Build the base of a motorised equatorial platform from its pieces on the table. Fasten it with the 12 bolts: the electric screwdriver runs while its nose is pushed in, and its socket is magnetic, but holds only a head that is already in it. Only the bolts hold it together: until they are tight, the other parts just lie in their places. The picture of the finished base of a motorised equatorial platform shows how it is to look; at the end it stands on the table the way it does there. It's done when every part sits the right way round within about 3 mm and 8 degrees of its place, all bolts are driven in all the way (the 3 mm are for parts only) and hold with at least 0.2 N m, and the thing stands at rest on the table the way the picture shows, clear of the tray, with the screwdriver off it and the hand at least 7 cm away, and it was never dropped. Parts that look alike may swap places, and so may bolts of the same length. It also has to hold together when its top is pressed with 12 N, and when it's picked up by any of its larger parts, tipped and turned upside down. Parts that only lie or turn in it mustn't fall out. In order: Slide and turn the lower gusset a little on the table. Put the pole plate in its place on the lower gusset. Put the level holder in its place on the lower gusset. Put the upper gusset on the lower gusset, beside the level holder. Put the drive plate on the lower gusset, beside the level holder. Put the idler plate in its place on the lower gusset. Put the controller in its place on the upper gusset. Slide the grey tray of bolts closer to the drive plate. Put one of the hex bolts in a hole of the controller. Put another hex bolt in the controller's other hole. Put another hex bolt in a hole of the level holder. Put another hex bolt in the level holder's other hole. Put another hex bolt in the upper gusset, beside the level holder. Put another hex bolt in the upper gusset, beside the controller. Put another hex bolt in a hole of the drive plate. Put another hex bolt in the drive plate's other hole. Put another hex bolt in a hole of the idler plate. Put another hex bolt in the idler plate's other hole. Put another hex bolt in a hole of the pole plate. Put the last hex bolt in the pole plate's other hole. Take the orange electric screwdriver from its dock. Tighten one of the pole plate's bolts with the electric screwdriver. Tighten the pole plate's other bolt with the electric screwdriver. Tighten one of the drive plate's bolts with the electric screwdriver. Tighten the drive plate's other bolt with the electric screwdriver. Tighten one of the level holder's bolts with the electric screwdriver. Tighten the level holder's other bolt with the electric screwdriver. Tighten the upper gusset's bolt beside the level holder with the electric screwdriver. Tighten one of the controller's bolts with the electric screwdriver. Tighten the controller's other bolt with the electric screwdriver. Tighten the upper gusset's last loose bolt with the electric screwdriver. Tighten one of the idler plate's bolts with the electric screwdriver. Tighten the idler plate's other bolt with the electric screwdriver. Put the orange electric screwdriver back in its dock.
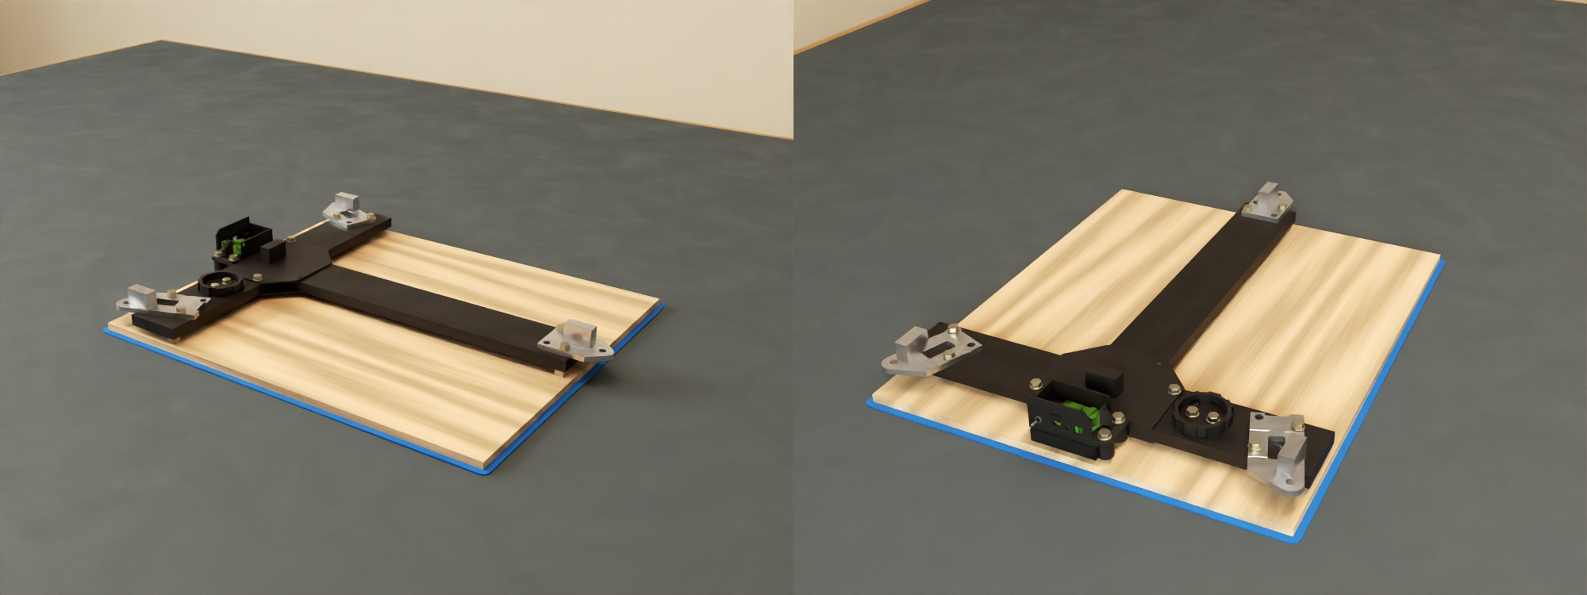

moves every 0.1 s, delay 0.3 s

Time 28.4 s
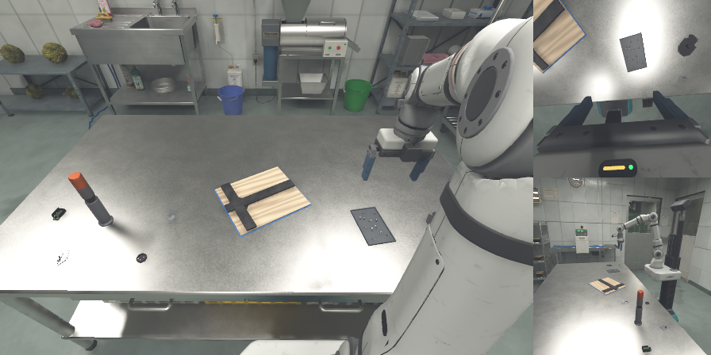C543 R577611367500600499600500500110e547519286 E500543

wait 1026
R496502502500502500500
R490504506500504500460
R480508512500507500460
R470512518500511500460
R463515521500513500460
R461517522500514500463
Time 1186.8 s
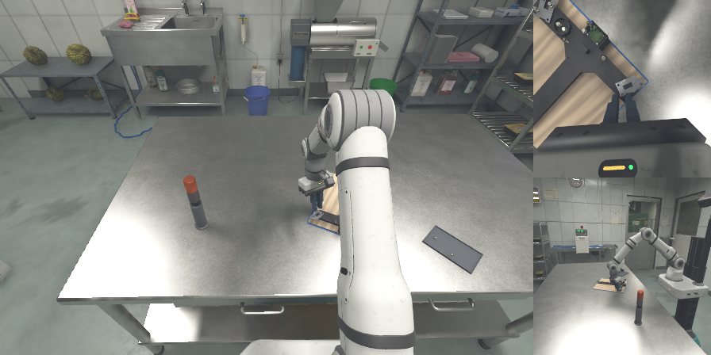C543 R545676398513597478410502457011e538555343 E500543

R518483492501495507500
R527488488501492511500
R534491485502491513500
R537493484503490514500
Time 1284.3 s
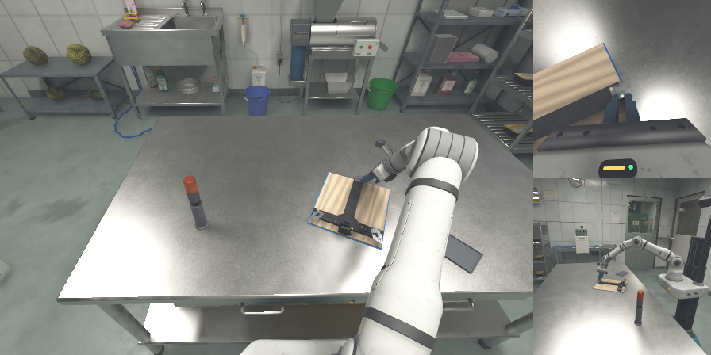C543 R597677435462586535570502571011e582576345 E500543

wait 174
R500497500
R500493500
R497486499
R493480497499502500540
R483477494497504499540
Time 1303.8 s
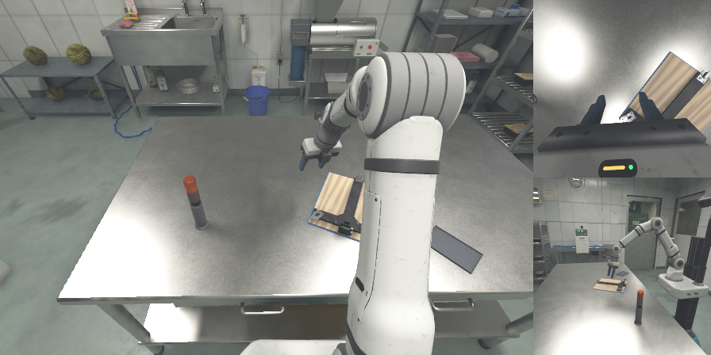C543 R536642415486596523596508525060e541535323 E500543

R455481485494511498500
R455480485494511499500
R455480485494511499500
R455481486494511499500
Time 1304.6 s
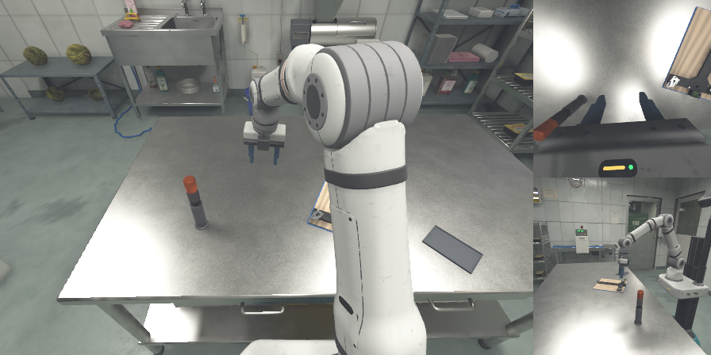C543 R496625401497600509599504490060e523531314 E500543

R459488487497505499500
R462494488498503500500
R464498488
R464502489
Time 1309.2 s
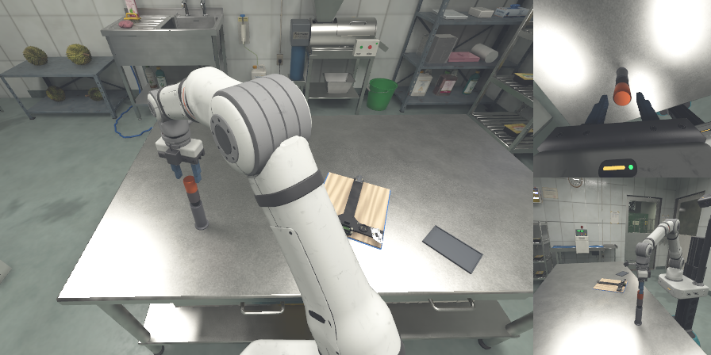C543 R445631385500600498596500473050e498541316 E500543

R500521499
R500517499
R500512500
R500508500
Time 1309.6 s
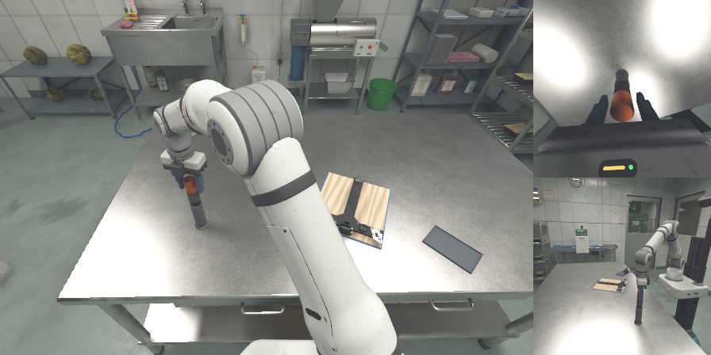C543 R445640385500600498596500473050e497543318 E500543

R500505500
hold
hold
R500499500500500500460
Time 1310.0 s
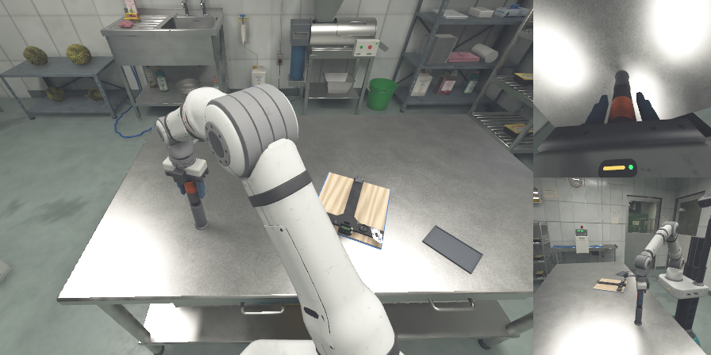C543 R445645385500600498596500473050e496545319 E500543

R500500500500500500460
R500500500500500500460
R500500500500500500460
R500499500500500500461
hold
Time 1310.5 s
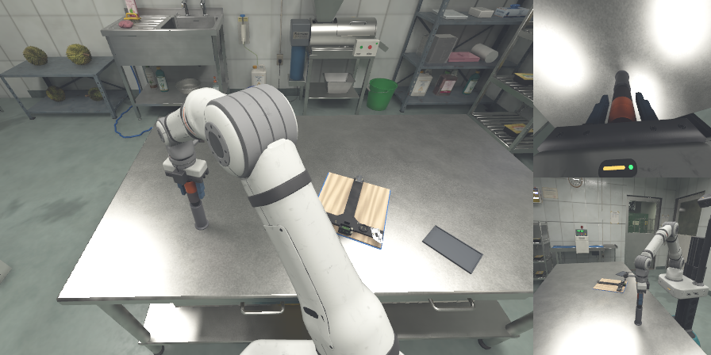C543 R445645385500600499596500473044e496545319 E500543

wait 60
R500496500
R500491500
R500481500
R500471500
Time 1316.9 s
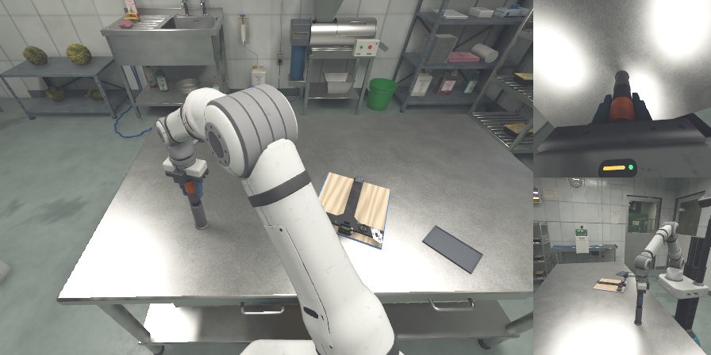C543 R445645385500600498596500473036e496545319 E500543

R500467500
R500466500
R500466499
R500466500
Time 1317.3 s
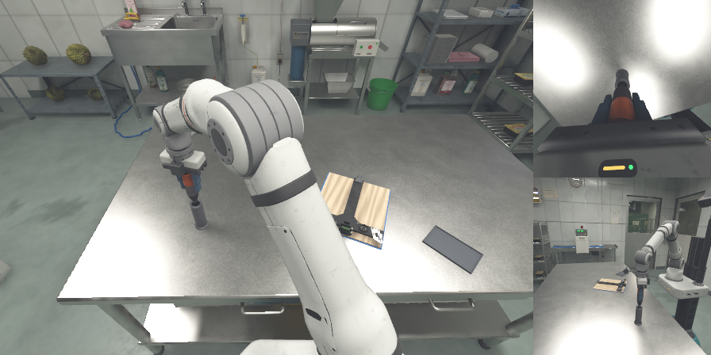C543 R445636385500600499596500473036e497543318 E500543

R502467501
R506470502
R516476505
R527484508
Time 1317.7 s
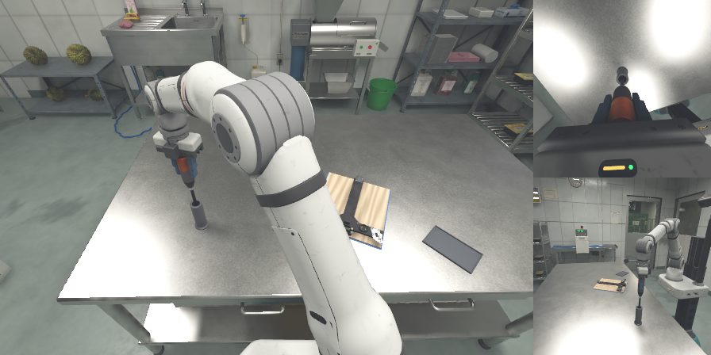C543 R445622385500600498596500473036e499539315 E500543

R538492513
R545496516
R548498517
R549498516
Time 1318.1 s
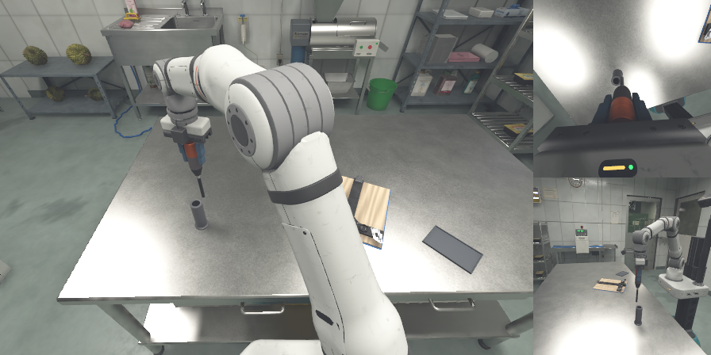C543 R456613389499600498596500473036e506535313 E500543

R548499515
R548500515
R547501516
R547502517
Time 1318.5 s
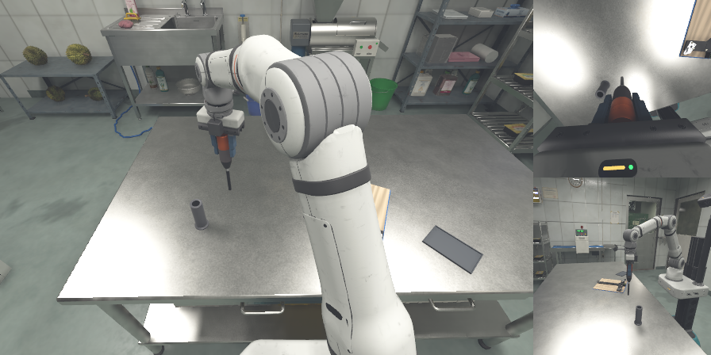C543 R475613395499600498596500473036e513533314 E500543

R547502517
R547502517
R548503516
R548504516
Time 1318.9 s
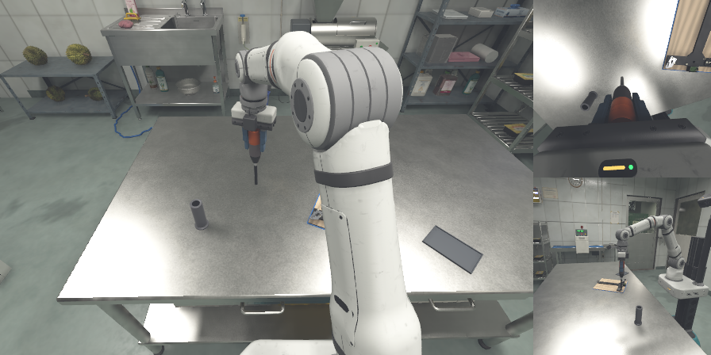C543 R495614403499600498596500473036e521533316 E500543

R547505516
R546505516
R547506516
R547507516
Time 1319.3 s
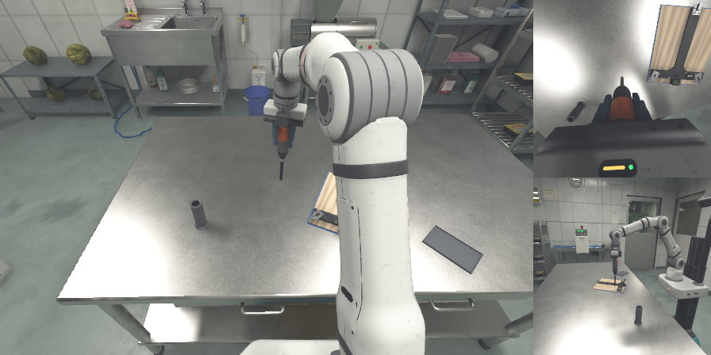C543 R519616411499600498596500473036e531535322 E500543

R547509516
R547508516
R547509515
R547510515
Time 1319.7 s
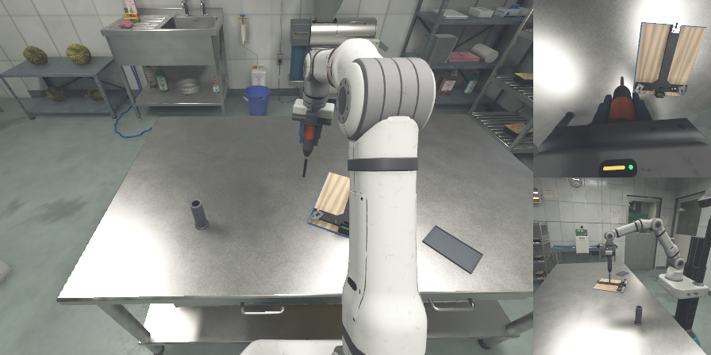C543 R537620417499600498596500473036e537538326 E500543

R546511515
R546511515
R546511515
R545511515
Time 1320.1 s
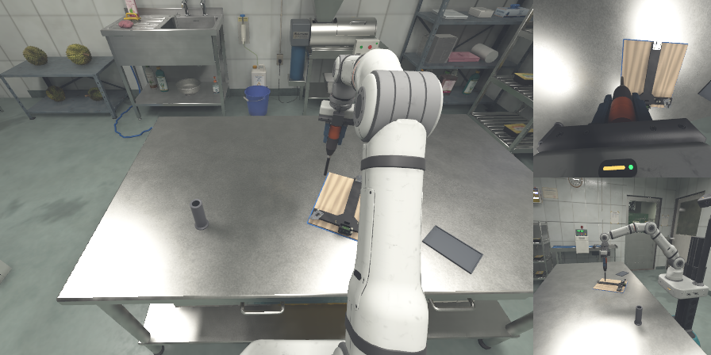C543 R557624425499600498596500473036e546545333 E500543

R543512515
R541511514
R533508511
R522505508
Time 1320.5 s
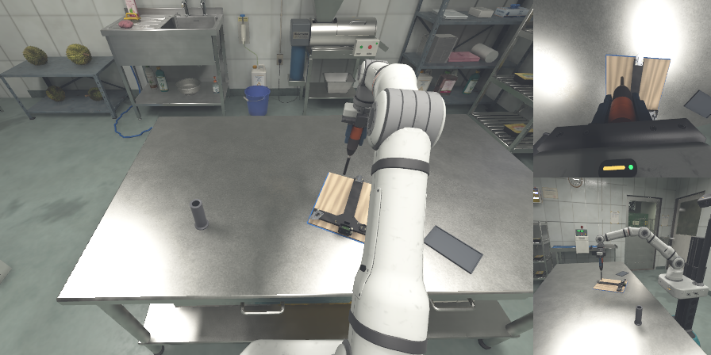C543 R577630431499600498596500473036e555555341 E500543

R510502504
R503500501
hold
hold
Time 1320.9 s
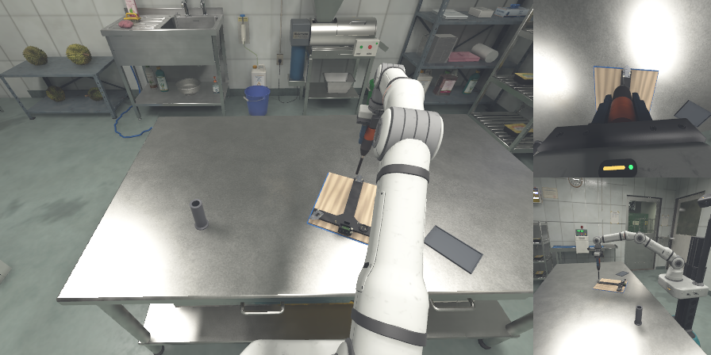C543 R590634436499600499596500473036e563566347 E500543

hold
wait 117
R500500499
R500503498
R501506497
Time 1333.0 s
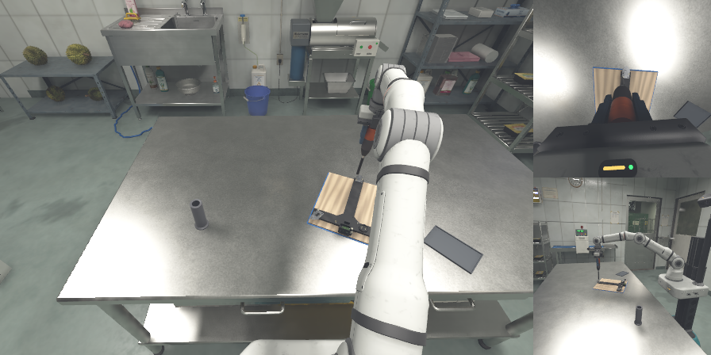C543 R590634436499600499596500473036e563567347 E500543

R501508497
R501508498
R500507498
R500505499
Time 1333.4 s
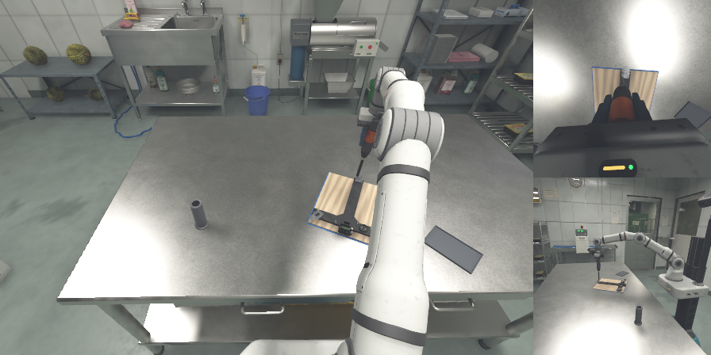C543 R590636435499600499596500473036e564566347 E500543

R500502500
R499501500
hold
hold
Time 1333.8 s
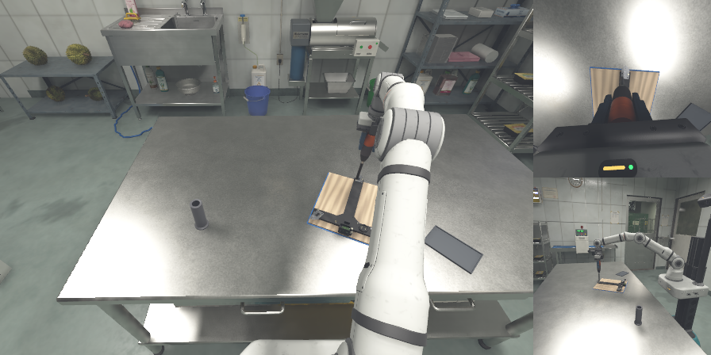C543 R591640435499600499596500473036e564566347 E500543

R499500500
hold
R498501500
hold
